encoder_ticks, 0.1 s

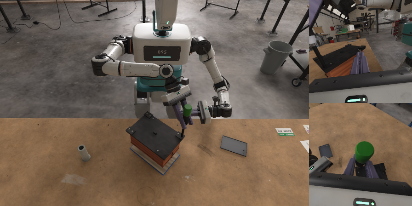R joints 102 12 -88 93 -110 66 -127, 554 104 1069, 54 38 -75, 57 -82 0, 30. L joints 12 33 -9 103 -65 77 -71, 406 84 971, 0 -99 -10, -100 1 0, 2. Torso joints 351. Base. Camera 1087 -64 1767, -69 2 -72, 1 100 2
3208,2185,1044,3107,797,2799,601,30,2185,2421,1942,3217,1313,2929,1243,2,351,0,0,2048

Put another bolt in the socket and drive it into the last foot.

3205,2185,1040,3106,793,2797,603,0,2186,2421,1941,3215,1313,2929,1243,0,351,0,0,2048
